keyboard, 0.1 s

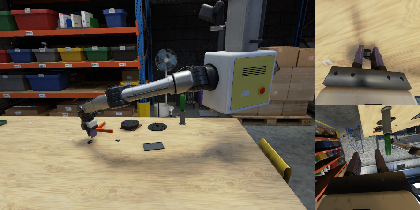R 355 417 1452, -90 43 -3, 3 0 -100, 38. L -421 543 1125, 9 99 11, 81 0 -59, 22. Base. Camera 583, -1 31 95, 100 3 0

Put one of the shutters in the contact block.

L> f1 s1 x3
